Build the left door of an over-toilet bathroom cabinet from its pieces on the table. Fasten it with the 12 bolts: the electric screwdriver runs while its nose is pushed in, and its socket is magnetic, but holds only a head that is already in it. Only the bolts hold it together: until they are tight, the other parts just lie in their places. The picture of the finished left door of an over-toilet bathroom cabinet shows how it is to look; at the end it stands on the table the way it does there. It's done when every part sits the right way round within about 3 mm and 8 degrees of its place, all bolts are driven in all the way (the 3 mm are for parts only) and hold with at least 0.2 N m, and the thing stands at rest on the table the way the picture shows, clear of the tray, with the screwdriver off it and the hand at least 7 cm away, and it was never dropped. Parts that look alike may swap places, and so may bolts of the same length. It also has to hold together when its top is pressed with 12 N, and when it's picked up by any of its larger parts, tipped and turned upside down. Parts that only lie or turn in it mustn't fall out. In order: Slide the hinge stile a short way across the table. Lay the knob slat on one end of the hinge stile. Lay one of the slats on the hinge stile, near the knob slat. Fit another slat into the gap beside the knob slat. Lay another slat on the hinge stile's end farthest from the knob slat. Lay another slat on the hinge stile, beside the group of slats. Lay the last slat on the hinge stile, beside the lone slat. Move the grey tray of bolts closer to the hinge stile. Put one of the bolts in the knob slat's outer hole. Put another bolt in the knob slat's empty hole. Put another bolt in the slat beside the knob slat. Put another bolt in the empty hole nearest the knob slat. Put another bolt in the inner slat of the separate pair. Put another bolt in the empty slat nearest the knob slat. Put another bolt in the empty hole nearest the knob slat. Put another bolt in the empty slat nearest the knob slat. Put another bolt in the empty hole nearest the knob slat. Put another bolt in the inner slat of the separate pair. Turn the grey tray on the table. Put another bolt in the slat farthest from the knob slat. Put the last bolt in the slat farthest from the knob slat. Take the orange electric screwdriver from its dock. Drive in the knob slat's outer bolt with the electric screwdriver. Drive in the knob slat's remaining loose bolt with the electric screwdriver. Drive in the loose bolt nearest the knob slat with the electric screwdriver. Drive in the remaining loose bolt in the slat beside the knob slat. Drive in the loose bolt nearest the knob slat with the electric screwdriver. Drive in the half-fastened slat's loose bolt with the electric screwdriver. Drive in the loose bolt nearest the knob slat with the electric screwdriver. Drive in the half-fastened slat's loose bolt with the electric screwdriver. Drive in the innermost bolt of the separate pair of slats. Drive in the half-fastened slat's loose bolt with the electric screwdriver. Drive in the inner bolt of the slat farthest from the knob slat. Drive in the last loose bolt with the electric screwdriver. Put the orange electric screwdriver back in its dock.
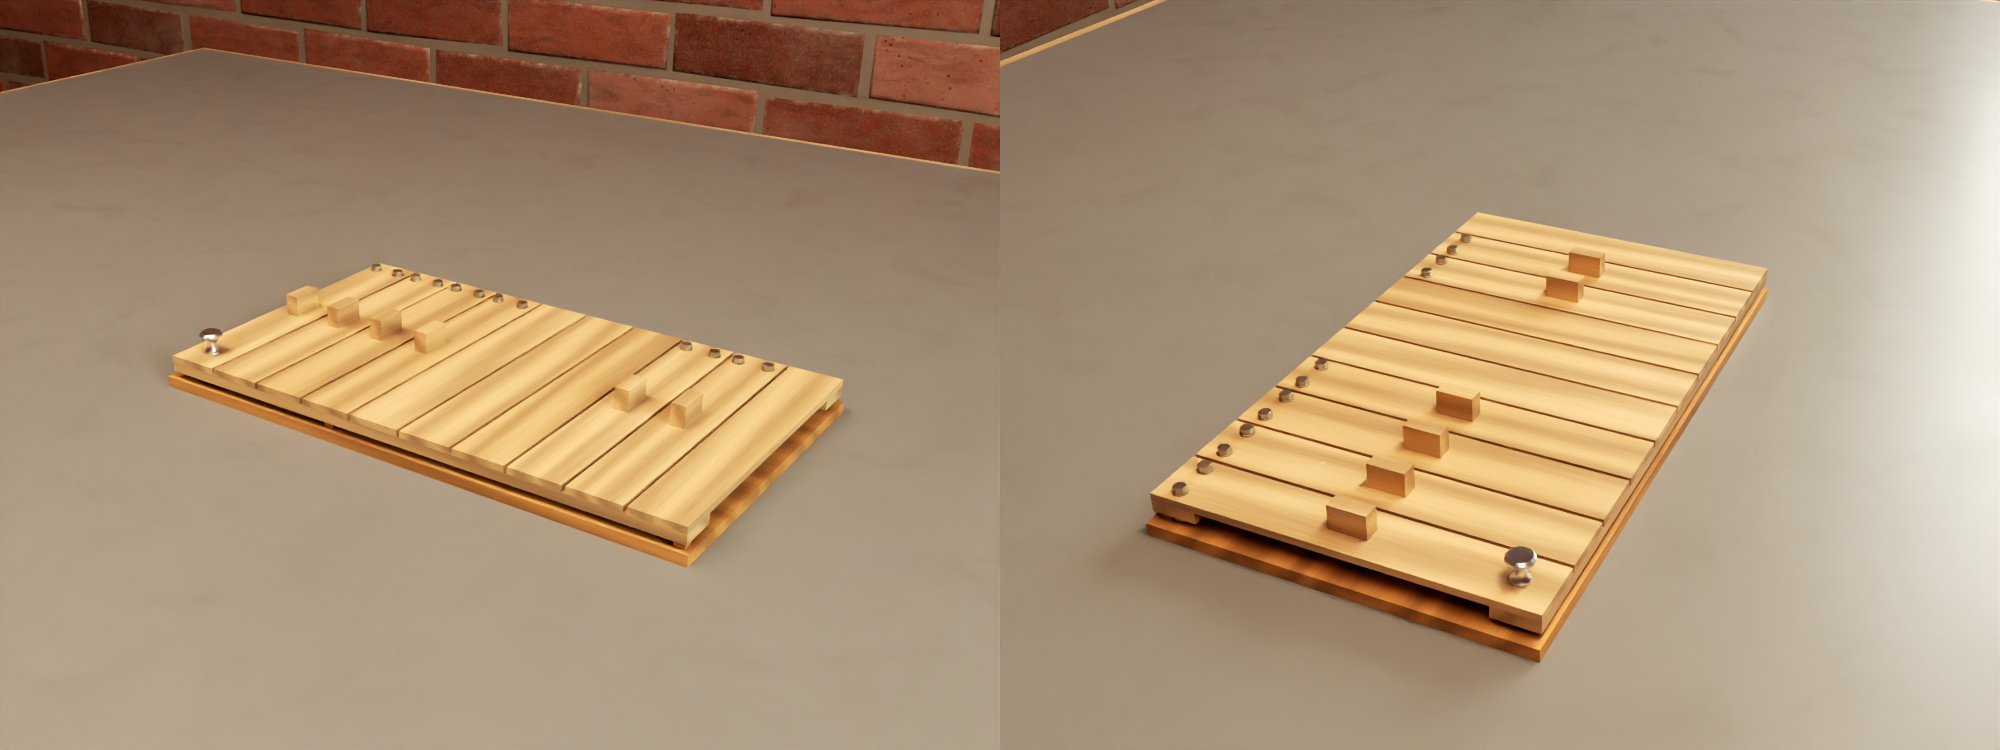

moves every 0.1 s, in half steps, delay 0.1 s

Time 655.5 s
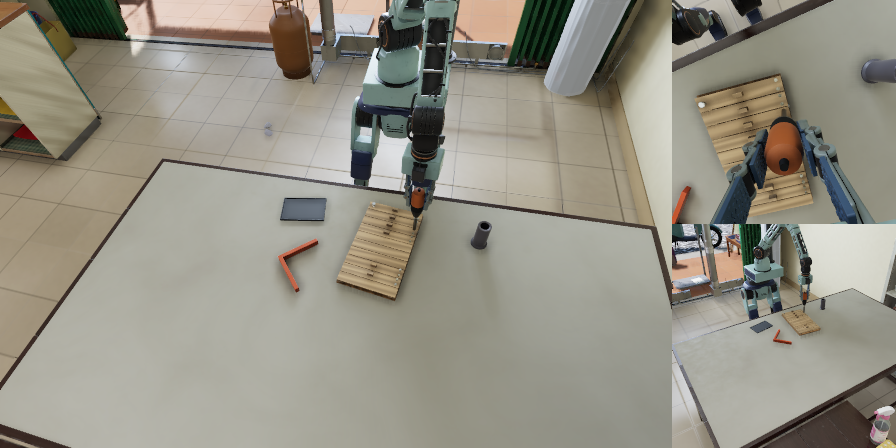C553 R544718434501600500593499464037e551581490

hold
hold
Re489500496
hold
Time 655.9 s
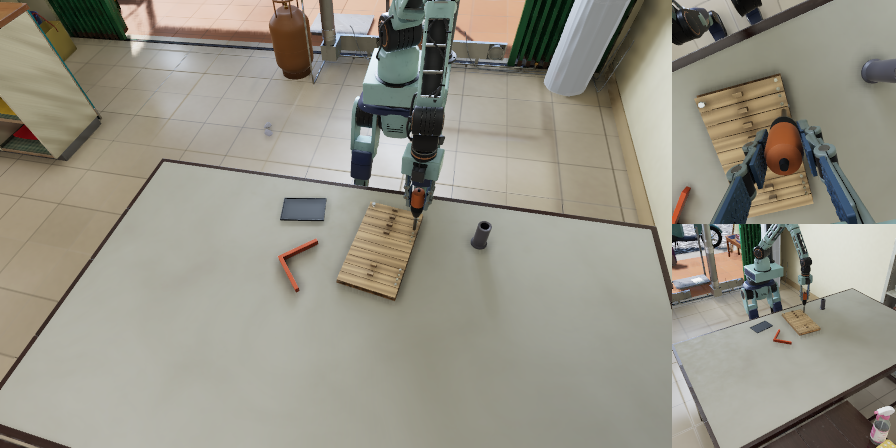C553 R544718434501600500593499464037e551581490

hold
R500506502
R500508502
hold
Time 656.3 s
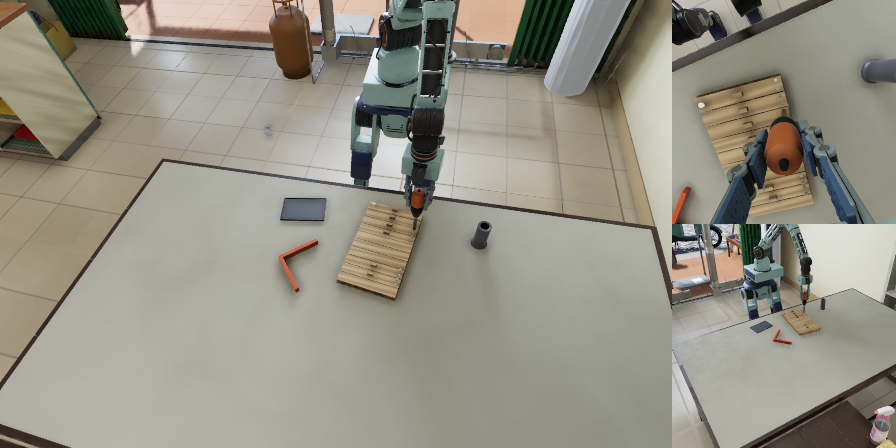C553 R544718434501600500593499464037e550581490

hold
R500508500
hold
hold
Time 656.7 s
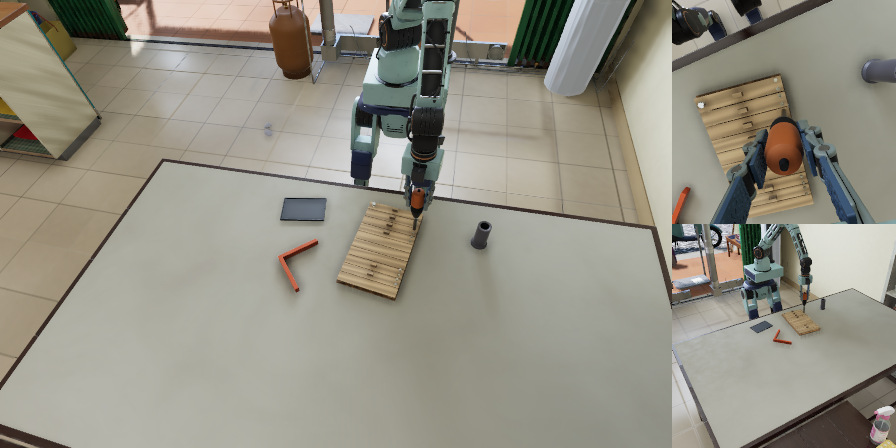C553 R544718434501600500593499464037e550581489

R502508501
hold
hold
R500508500
